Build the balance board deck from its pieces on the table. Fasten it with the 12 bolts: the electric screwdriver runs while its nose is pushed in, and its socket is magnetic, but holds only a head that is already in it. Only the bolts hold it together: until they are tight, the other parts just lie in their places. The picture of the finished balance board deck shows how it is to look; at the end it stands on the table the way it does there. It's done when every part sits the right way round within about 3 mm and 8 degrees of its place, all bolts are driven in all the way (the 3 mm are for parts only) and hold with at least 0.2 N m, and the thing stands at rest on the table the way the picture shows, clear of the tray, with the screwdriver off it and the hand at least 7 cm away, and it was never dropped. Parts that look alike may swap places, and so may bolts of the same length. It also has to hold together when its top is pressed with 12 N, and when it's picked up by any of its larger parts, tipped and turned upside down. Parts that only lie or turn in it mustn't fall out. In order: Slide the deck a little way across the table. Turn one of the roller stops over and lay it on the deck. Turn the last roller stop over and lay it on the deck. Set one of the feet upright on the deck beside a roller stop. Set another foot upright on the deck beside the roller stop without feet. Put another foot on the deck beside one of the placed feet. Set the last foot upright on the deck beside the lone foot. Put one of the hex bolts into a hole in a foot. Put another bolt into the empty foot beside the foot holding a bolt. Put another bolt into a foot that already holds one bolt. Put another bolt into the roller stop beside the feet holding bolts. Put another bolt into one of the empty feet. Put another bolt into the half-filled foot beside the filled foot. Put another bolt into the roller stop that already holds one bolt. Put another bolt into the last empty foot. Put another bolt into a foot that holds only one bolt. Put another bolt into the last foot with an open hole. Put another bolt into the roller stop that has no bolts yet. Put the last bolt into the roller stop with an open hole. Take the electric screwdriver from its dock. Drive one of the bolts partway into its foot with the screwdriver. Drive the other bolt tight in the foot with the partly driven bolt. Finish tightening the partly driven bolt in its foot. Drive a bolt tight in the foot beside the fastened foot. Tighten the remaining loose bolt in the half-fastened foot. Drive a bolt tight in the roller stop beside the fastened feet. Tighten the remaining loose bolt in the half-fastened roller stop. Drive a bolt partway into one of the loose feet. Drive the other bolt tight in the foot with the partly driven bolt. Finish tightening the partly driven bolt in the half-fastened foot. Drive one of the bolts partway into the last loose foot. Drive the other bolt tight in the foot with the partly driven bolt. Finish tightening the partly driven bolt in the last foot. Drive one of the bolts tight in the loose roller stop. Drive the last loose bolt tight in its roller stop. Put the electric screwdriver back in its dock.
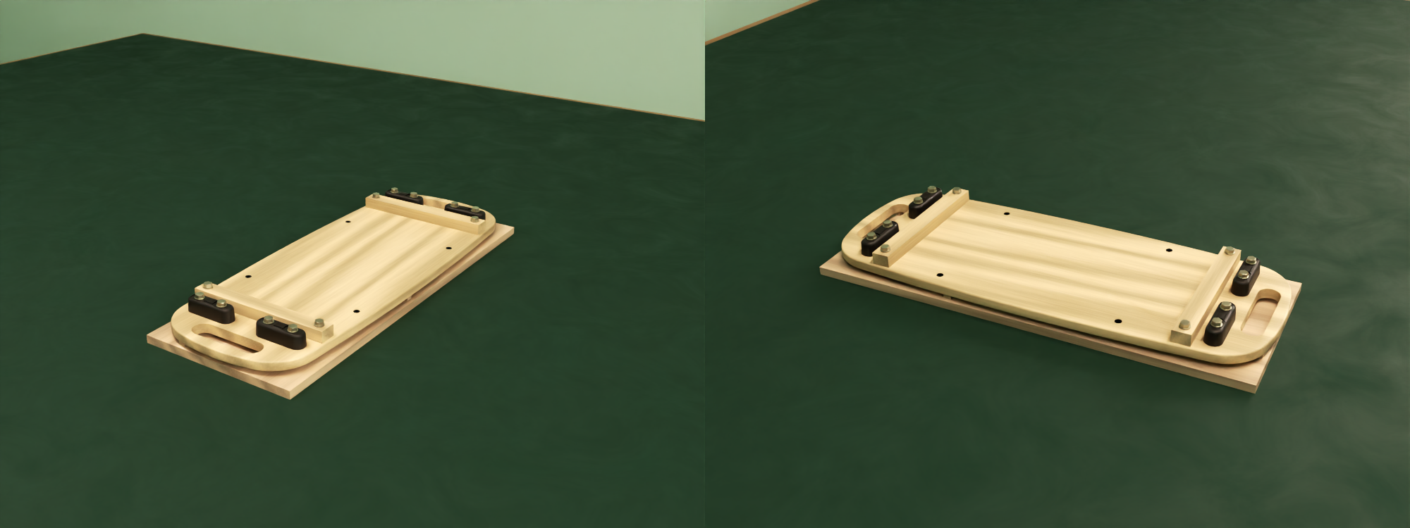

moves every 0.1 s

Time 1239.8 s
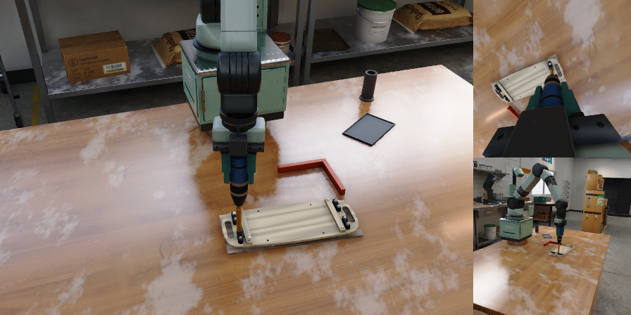C537 R505650437501600499400501505036e503531493

hold
R500500500
hold
hold
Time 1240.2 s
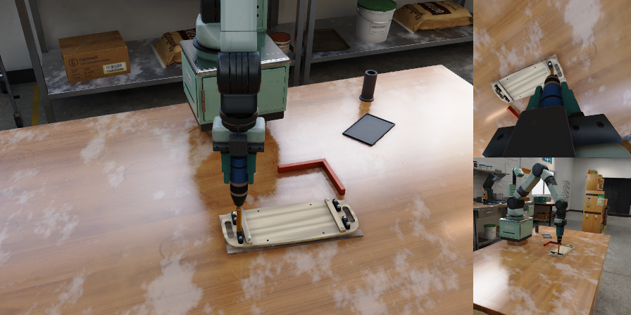C537 R505650437501600499400501505036e503531493

hold
hold
hold
hold
